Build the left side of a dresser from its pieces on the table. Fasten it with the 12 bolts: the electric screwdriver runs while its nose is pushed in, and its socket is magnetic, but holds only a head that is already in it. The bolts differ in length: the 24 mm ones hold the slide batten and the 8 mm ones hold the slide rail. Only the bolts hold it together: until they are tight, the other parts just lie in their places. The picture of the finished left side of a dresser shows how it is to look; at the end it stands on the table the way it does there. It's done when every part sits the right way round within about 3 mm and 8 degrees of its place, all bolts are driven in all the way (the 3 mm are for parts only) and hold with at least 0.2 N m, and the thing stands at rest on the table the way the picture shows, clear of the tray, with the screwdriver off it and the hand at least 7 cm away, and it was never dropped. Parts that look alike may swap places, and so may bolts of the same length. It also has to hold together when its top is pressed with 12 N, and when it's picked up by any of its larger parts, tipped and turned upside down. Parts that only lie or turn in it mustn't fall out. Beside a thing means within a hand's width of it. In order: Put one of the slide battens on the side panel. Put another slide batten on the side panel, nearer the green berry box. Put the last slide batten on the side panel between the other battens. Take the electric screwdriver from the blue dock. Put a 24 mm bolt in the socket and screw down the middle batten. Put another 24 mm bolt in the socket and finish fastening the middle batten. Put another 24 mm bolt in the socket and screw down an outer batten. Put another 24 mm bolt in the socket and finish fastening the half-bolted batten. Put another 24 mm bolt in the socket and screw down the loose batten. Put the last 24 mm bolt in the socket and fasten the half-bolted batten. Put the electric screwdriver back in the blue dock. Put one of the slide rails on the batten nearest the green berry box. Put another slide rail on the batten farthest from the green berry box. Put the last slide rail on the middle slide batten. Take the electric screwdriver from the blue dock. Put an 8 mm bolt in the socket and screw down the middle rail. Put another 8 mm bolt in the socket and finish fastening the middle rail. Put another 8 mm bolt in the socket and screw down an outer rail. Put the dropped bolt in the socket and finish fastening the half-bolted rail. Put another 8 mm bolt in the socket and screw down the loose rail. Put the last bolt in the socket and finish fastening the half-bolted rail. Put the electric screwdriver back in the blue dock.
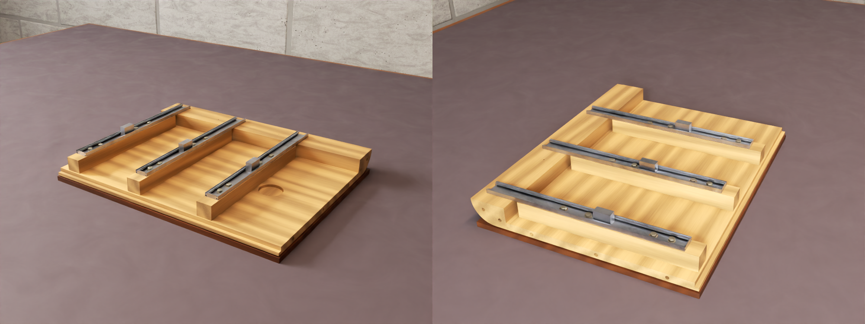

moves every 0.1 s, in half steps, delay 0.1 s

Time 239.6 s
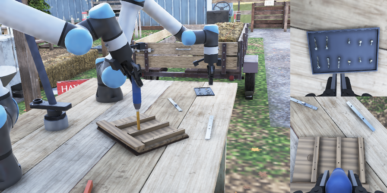C517 R484580539535591523556500417031 L583621676500600500511500599006

hold
hold
hold
hold
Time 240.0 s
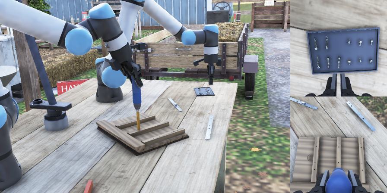C517 R484580539535591523556500417031 L583621676500600500511500599006

hold
R500508500 L500502500
L498508500500502500500
L494518500500504500500
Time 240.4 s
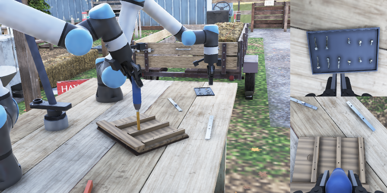C517 R484580539535591523556500417031 L583621676500600500511500599006

L490528501500506500500
L488536501500508500500
L490530501500508500500
L496520502
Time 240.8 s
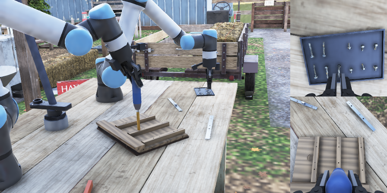C517 R484580539535591523556500417031 L580628677500600499516501599006

L500510500
L500508500
R498508498 L500506500
L500506500
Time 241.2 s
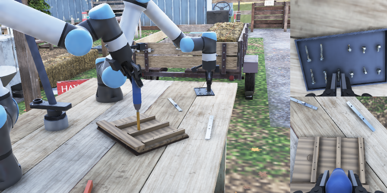C517 R484581539536590523556499417031 L580630677500600500517500599006

L500504500
L500506500
R500508500 L496506498500498500500
L488502499
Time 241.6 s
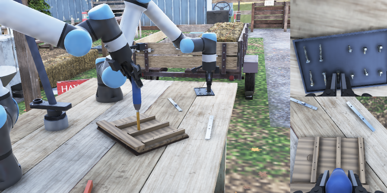C517 R484581539536590523556499417031 L580631677500600500517500599006

L482500501500496500500
L478500502500494500500
L476500502500492500500
L474500502500492500500
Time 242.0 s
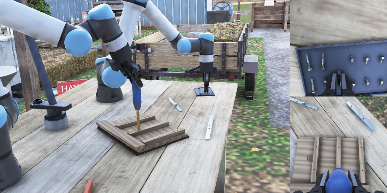C517 R484581539536590523556499417031 L576631677500600499513500599006

L474500500500494500500
L476498502500494500500
L476500504500494502500
L476500504500494502500
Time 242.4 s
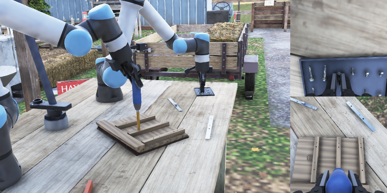C517 R484581539536590523556499417031 L570631678500600499507501600006

L478500502
L484502499500498500500
L490504499
L494504500
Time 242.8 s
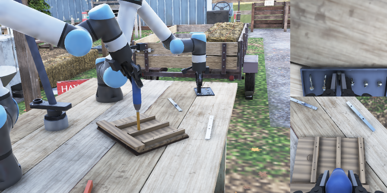C517 R484581539536590523556499417031 L567631678500600499505501600006

hold
hold
L498502500500500500495
hold
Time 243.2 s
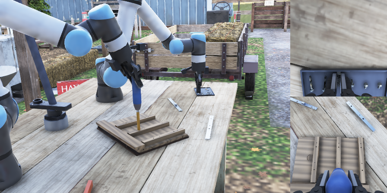C517 R484581539536590523556499417031 L566631678500600499505500600004

hold
R500510500
hold
R498508500
hold
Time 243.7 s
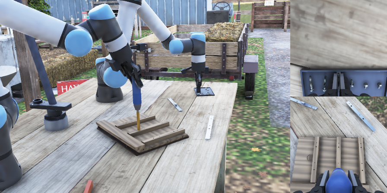C517 R484581539536590523556499417031 L566631678500600499505501600002

hold
hold
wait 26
R500504500 L498500500
R500498500 L498496500500498502500
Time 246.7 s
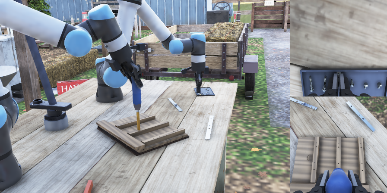C517 R484581539536590523556499417031 L566631678500600499505501600002

R500486502 L496484494498496504500
R502474506502500500500 L489470487496492506500
R511456519508500497500 L480458475493482511500
R522448535516500495500 L471454462489470517500
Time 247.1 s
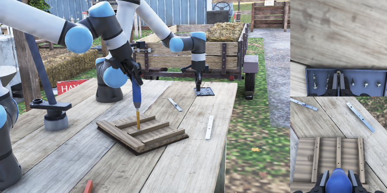C517 R485578539536590524556500417031 L565628676498600498502502600002

R536448556524500492500 L462452447484458525500
R545452571529500490500 L453456435478450532500
R552460581533500488500 L449462429476446534500
R554468584535500488500 L449468427476444534500
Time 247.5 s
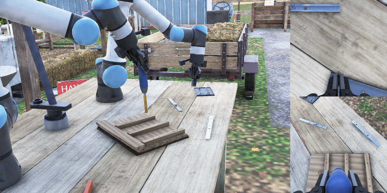C517 R492567551540584537556510418031 L557618666484598485472510595002

R556484586537498487500 L449478427474444534500
R556494588539498485500 L449486425474444534500
R554514586539500485500 L451494427474444534500
R552526587537500485500 L453498427476444532500
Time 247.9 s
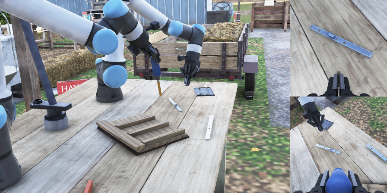C517 R505563569547567557558525422031 L545613650473588461433512573002

R550540585533500488500 L455502435478450530500
R545546577531500490500 L462506447482458523500
R535546564526500492500 L473506462485468517500
R526542550518500493500 L484504475491480511500
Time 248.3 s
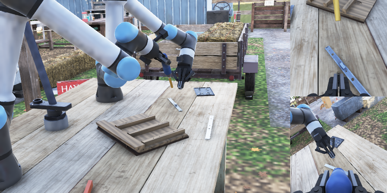C517 R516571587553548570560538430031 L535613636474575439410503542002

R514528535 L493502488494490506500
R509518519 L498502496498496502500
R505508508
L500500498
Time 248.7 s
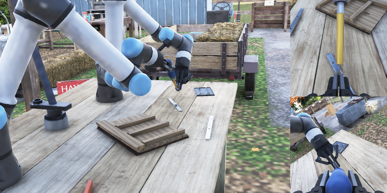C517 R520577595554541574561541432031 L533614633476570433406500533002

R500500500502500500500
L500500500
hold
hold
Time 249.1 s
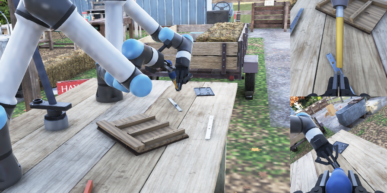C517 R520578596554540574561542433031 L533614632476571433406500533002

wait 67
R500498502
R502500504
R504504506
R505506508
R505506508
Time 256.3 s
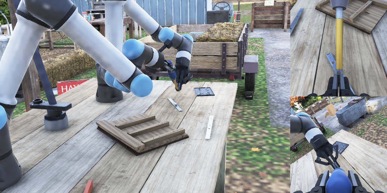C517 R521579597554541574561542433031 L533614632476571433406500533002

R503506508
R502506506
hold
R502506504 L498498498
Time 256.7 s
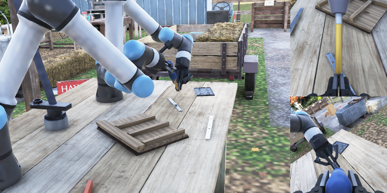C517 R521580598554541574561541433031 L533614633476571434406500533002

R502506506
R502506506
hold
R502506506500500500500
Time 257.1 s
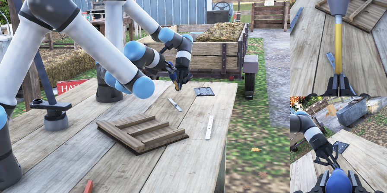C517 R522580598554540574561542433031 L533614633476571434406500533002

R502506504
hold
hold
R500504500
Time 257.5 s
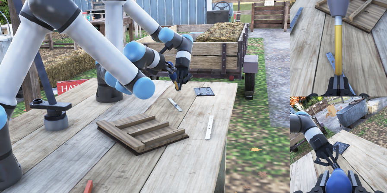C517 R522580599554539575562542434031 L533614633476571434406500533000

R500500500
R500498498
R500498496
R500500496500500500500
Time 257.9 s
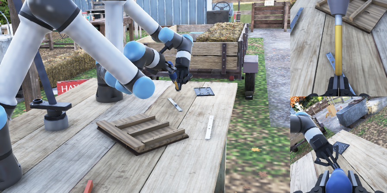C517 R522580598554540574562542433031 L533614633476571433406500533001

hold
hold
hold
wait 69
L500500500500500500514
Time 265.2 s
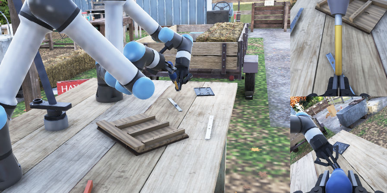C517 R522580598554539575562542433031 L533614632476571433406500533002

L500500500500500500508
hold
hold
L500498502
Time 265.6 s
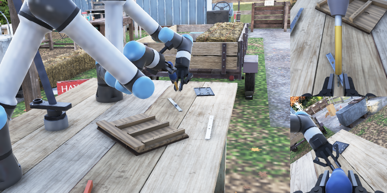C517 R522580598554540574561542433031 L533614632476571433406500533014

L502494506
R500496498 L507490514500504498500
R498494496 L514482525504510496500
R495488490498500500500 L526478534507518491500
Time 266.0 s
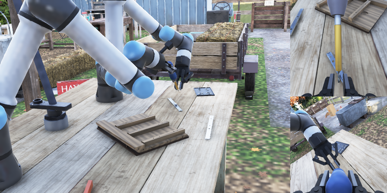C517 R521580597554540574561542433031 L535612636475572435407501536014

R490478477492500503500 L543478541511530483500
R483468459484500505500 L556484548514540477494
R476458442476500508500 L564492550518548475500
R473452426469500510500 L570500551520552471500
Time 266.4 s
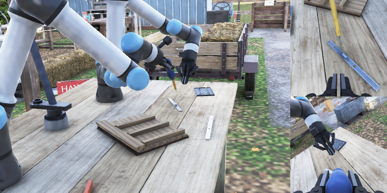C517 R518573589552550569560536429031 L546608646471582450422510562006

R470456418461500513500 L572506551520554471500
R468462412457502515500 L572512549520554471500
R468474408455502515500 L571520547520554469500
R465482406453500515500 L572526549522554466500
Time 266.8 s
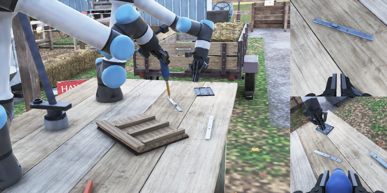C517 R512566573547571553557521421031 L560610655475592470451514586006

R468496410455500515500 L572532553522554468500
R474508422463502513500 L570534551522552468500
R482520443473502510500 L563534544520546471500
R489524463480502507500 L553530534516538475500
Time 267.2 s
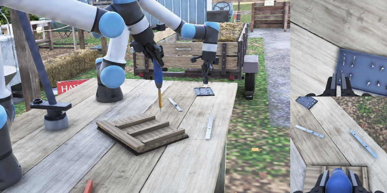C517 R505567555539587529556503417031 L575617666489599491491508599006

R497520482 L538524525511528483500
R502514496 L523514516507516489500
R502506500 L509506507504508494500
hold
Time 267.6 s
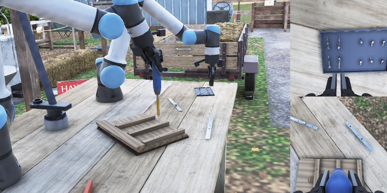C517 R504571552536590524556499417031 L583621671499600499509501600006

L500500500502500498500
R500498500498500500500
hold
hold
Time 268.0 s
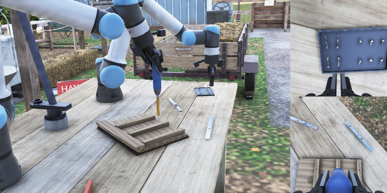C517 R504571552536590523556499417031 L582621671500600500510500600006

hold
hold
hold
hold
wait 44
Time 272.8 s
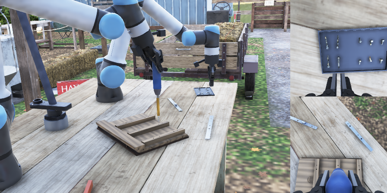C517 R504571552536590523556499417031 L582621671500600500510500600006

hold
hold
hold
hold
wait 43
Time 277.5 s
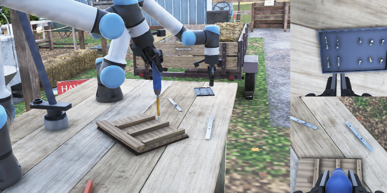C517 R504571552536590523556499417031 L582621671500600500510500600006

hold
hold
hold
hold
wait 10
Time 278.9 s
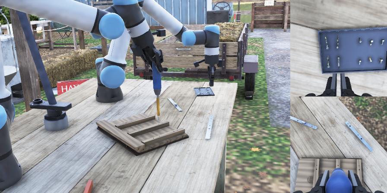C517 R504571552536590523556499417031 L582621671500600500510500600006

hold
hold
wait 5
R498502498
R496506498
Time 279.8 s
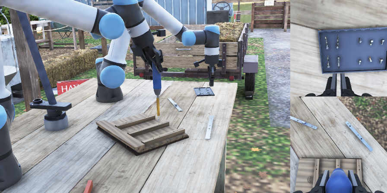C517 R504571552536590523556499417031 L582621671500600500510500600006

hold
R498504500
R500506500
hold
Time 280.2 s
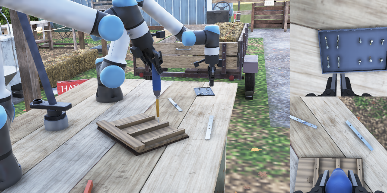C517 R504572551536590523556499417031 L582621671500600500510500600006

hold
R500500500
R500502500
hold
hold
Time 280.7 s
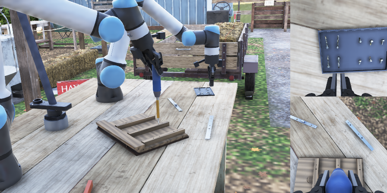C517 R504573551536590523556499417031 L582621671500600500510500600006

hold
hold
hold
hold
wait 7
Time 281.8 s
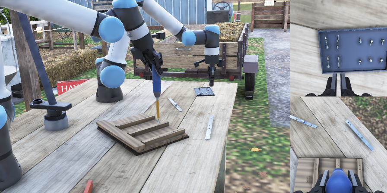C517 R504573551536590523556499417031 L582621671500600500510500600006

R500500500
hold
R498502500
hold
R500500500
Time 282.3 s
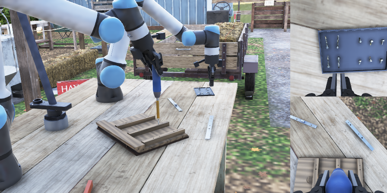C517 R504574552536590523556499417031 L582621671500600500510500600006

R500500500
hold
hold
hold
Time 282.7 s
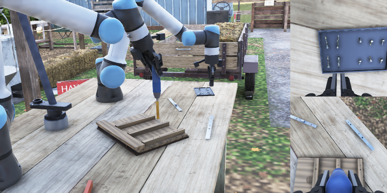C517 R504574552536590523556499417031 L582621671500600500510500600006

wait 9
R500500498
R500504498
R500508500
R500510500
